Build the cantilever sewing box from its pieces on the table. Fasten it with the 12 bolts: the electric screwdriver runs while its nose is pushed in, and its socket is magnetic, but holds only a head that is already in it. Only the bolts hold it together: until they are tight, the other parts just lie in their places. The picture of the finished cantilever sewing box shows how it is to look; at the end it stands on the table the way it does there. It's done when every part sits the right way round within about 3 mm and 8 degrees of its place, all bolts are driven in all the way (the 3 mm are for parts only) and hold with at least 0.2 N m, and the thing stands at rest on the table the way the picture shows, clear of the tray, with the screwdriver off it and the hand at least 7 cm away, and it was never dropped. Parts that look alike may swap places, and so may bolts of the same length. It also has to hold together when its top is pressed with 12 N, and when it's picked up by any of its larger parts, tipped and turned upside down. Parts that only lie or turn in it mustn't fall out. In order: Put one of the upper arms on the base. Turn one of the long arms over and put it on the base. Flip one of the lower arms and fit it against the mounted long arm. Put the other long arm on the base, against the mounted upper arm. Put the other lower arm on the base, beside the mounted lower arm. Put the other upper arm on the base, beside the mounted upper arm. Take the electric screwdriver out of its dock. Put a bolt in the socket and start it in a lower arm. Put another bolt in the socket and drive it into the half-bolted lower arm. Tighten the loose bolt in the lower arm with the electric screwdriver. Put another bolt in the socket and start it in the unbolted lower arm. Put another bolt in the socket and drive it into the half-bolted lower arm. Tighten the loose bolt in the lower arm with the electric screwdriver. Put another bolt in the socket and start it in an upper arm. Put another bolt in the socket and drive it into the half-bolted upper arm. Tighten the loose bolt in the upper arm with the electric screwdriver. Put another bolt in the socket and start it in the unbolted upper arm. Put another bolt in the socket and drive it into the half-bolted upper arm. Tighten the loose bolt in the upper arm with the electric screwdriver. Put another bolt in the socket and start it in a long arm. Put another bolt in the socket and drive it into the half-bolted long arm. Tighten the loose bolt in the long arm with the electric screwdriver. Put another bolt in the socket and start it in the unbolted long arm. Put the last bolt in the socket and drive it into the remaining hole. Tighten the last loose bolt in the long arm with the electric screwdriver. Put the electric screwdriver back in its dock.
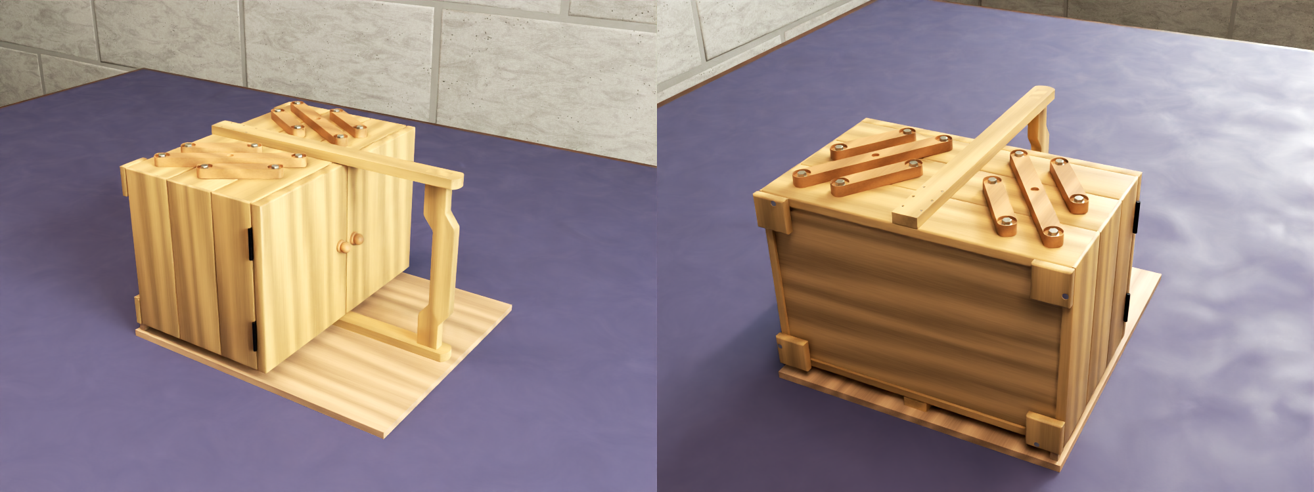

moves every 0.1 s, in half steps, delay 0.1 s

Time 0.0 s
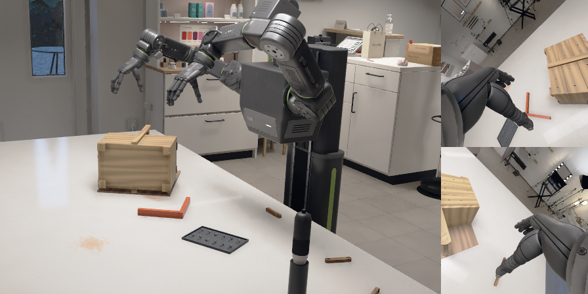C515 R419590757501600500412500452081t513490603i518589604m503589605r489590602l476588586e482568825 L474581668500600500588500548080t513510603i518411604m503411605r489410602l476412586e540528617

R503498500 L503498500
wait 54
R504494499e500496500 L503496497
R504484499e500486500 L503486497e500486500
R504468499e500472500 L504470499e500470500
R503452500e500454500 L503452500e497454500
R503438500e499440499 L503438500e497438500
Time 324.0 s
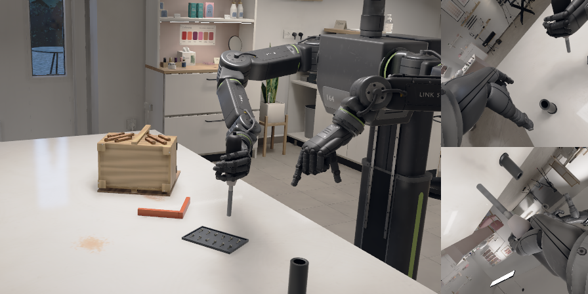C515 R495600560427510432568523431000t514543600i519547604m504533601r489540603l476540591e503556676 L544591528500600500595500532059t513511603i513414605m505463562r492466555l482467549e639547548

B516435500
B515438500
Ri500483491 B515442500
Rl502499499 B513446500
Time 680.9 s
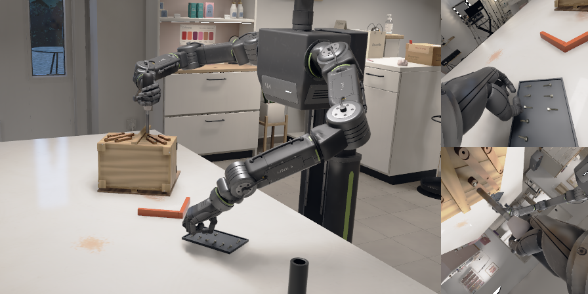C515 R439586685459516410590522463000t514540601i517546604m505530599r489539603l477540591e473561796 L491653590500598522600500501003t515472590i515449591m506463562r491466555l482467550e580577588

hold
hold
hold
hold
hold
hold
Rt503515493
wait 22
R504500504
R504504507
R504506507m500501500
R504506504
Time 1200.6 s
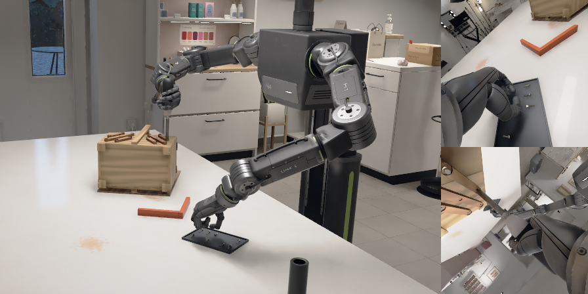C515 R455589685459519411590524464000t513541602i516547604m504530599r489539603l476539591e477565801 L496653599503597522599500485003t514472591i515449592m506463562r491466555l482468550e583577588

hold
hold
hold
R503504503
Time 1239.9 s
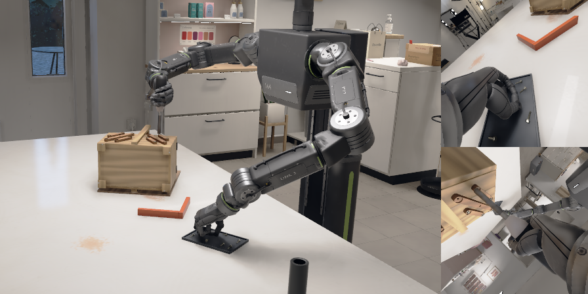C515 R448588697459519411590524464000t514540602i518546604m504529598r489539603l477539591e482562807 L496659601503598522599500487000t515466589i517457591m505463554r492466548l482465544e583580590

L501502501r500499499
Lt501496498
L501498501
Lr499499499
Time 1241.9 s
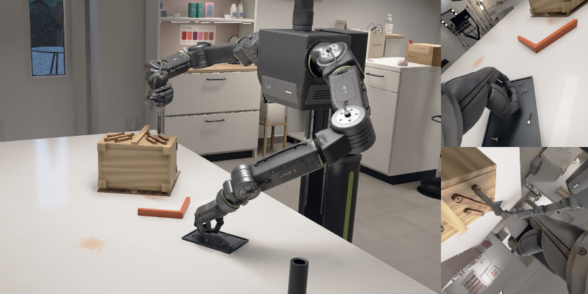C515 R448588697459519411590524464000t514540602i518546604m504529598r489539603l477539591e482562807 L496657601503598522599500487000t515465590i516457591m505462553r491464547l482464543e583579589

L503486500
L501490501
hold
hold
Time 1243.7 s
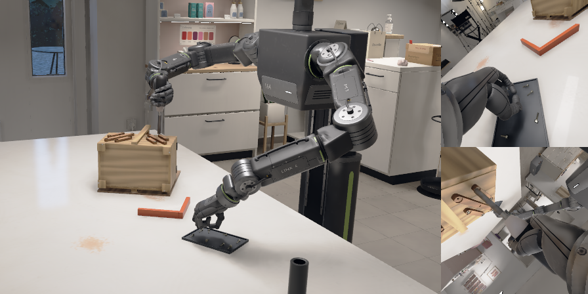C515 R448588697459519411590524464000t514540602i518546604m504529598r489539603l477539591e482562807 L496653599503598522599500487001t515471590i516450592m505464560r492466554l482467547e584578588

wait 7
Rl501498499
hold
hold
Rl500499500
Rt503518491
hold
hold
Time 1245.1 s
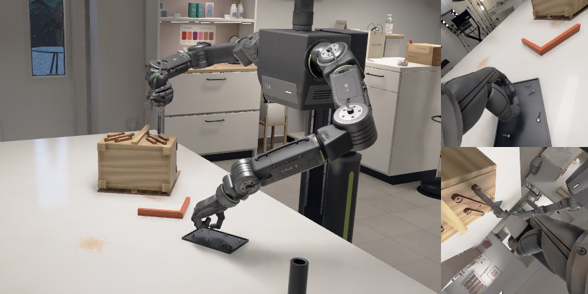C515 R448588697459519411590524464000t514540602i518546604m504529598r489539603l477539591e482562807 L496653598503598522599500487003t515472590i515449592m506463562r492467555l482467550e584578588

hold
hold
Ri499485493
hold
hold
Rt503517492l500499500
hold
hold
Rl500498499
hold
hold
Rl499499500
Rt502518491
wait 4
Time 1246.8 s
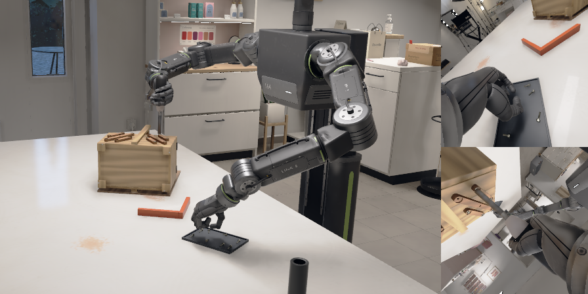C515 R448588697459519411590524464000t513540602i515546604m504529598r489539603l476540591e482562807 L496653598503598522599500487003t515472590i515449592m506463562r492467555l482467550e584578588

hold
hold
hold
hold
Rt502517492l499498499
hold
hold
Rl499499500
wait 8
Rl499498499
hold
hold
hold
hold
hold
hold
hold
Rt501517492
L501500501t500499500
L503500509497502500500i500501500
Rl498499500 L502502514493504501500t500498500i500502500
L505504526487508504500t500498499i500502499l501500499
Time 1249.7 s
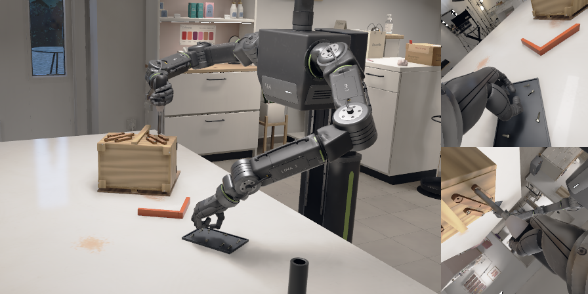C515 R448588697459519411590524464000t513540602i515546604m504529598r489539603l476540591e482562807 L496653599503598520599500486002t515471590i515450592m506463562r492467555l482467550e584578588

Ri502484492 L505506534482512504500t501495498i501504498m500500497r500500498l501500498
Rm501500500 L505506540477514505500t501495498i501505498
L506506541477516505500t500497499i500502499r500500497l501500498
L506506538480514505500t500497499i500503499m500500497l500500498
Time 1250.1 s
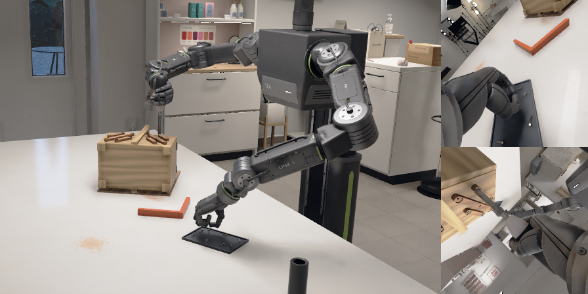C515 R448588697459519411590524464000t513540602i514546604m505530599r489539603l475541591e482562807 L496655605502600509598500479000t515466589i516454590m506463560r492467553l483467548e584577588

L508506534482512504500t500497499r500500498l500500498
Rm499500500 L506508524486508502500t500497499i500503499m500500497r500500498l500500498
L504510516t500497499m500500497r500500498l500500498
Rl499498499 L501512507i500503499r500500498
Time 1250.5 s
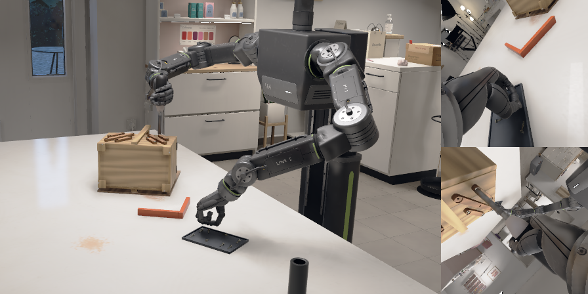C515 R448588697459519411590524464000t513540602i514546604m504530599r489539603l475541591e482562807 L497656609500600500597500474000t515465588i516455590m506463556r492467551l482467546e584578589

Rm500499500 L501510501t500497499m500500498r500500498l500499498
Rm500499499 L501506499m500500498r500499498
L502502496m500499498
L500500492i501503499l500499499
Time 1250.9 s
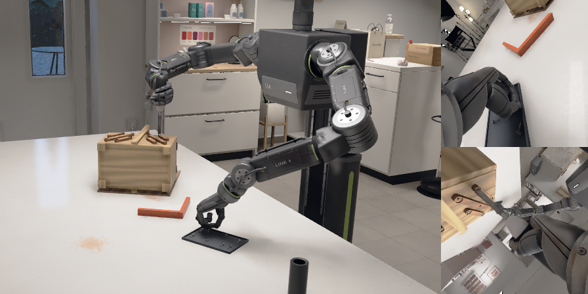C515 R448588697459519411590524464000t513540602i514546604m504530598r489539603l476541590e482562807 L497658609500600500597499474000t515465589i516455590m506463553r492466548l482466544e584579589

L500500489t501496499r499499499
L500500486i501504499
L502500484t500496498l500499499
L502500484t500496498r500499499
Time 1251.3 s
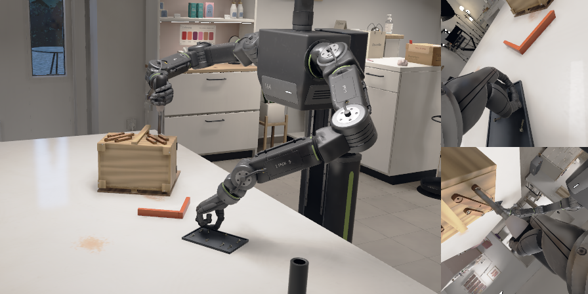C515 R448588697459519411590524464000t513540602i514546604m504530598r489539603l476541590e482562807 L497658606500600500597500474000t515464589i517455591m506462553r491465547l482465543e584579589

L502498487i500504498
Ri502483492 L502494493r500499500
L501490499r500499500
Ri501484493 L501488501t501495498
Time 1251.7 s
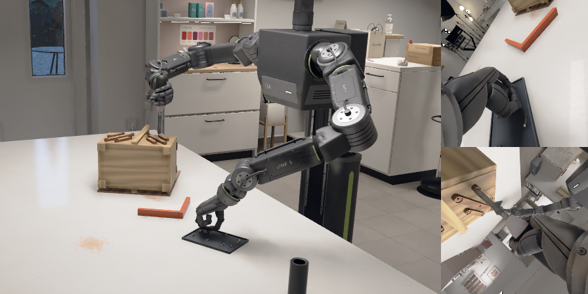C515 R448588697459519411590524464000t513540602i517546604m504530598r489539603l476541590e482562807 L497657605500600500597500474000t514464590i516455591m506462553r492464547l482465542e584578589

Ri500486494 L503486503
Ri499487494
Ri497490496l499498500 Li501505497
Ri495493497l499498500
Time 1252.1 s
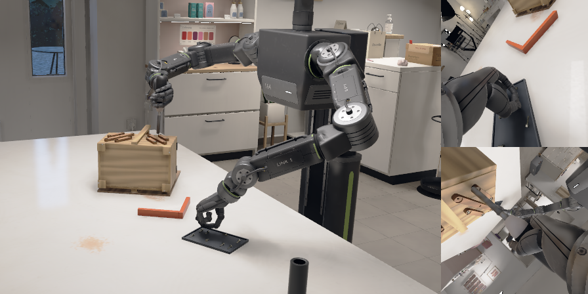C515 R448588697459519411590524464000t514541601i521544603m504530598r489539603l476541591e482562807 L497656605500600500597500474000t514464590i516455591m506462553r492464547l482465542e584578588

Ri496491496 L501498501
Ri497488495l500497499
Ri498486494
hold
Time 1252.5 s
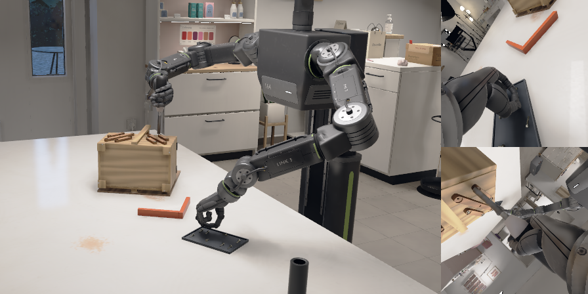C515 R448588697459519411590524464000t513541601i520546604m504530598r489539603l476540591e482562807 L497656605500600500597500474000t514464590i516455591m506462553r492464547l482465542e584578588

Rt501515493i497487494m500498499
Ri495490496l501497499
Ri496489495 L501496499
Rt502515493i498486494 L501492499503500500500
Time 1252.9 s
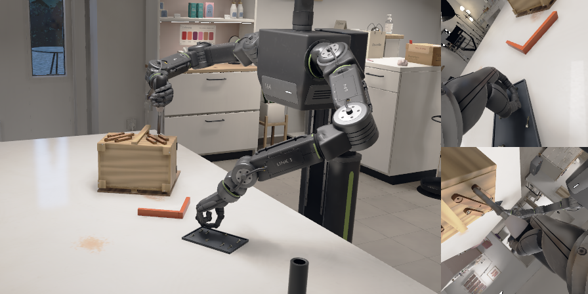C515 R448588697459519411590524464000t513541601i518546604m504530598r489539603l477539590e482562807 L497656605500600500597500474000t514464590i516455591m506462553r492464547l482465542e584578588

Ri499485493 L502488493506496500500t501497498i501504498m500500502r500500501l500500501
Ri497486494 L500486486513490499500t500501500i500500499m500501506r500503503l501502504
Ri497487494 L499486479517484498500t500505500i499496500m500500507r500502507l500501505
Ri499485493 L499490470524478496500t500504501i499497501r500501504l501502506
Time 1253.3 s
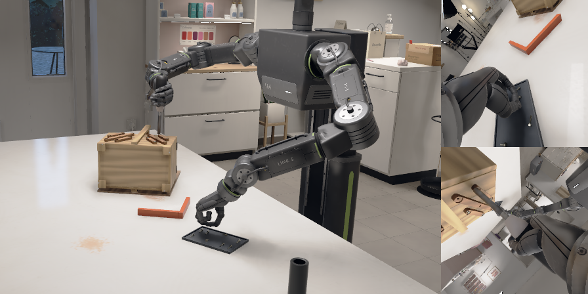C515 R448588697459519411590524464000t513541601i516547604m504529598r489539603l477539590e482562807 L496654603501600505598500478000t514466590i516454591m506463558r492466550l482466546e585577588

Ri500484492l500499500 L501494469524476496500t500506501i499495501m500500502r500500503l500501504
Ri498486494 L501498469524478496500t500503500i500498500m499500502r500500502
L502498476520482498500t500503500i500497500l500500501
Ri496488495l501498499 L500498483514488498500i500499500r500500502e496498498
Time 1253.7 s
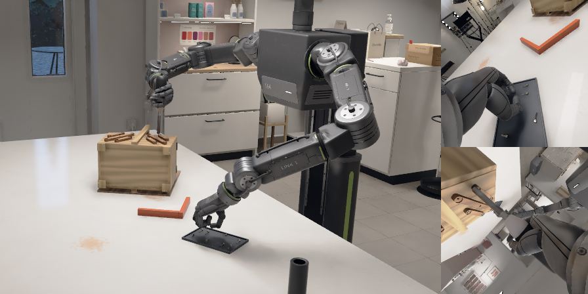C515 R448588697459519411590524464000t514540601i523543603m504529598r489539603l477540591e482562807 L496653599502598519600500490002t514471590i515450592m505463561r492466554l482467550e585577588

Rt501516493i494491496 L502498490507492499500m500500501
Ri494490495
Ri496487494
Rt503516493i497486493 Lm500501501
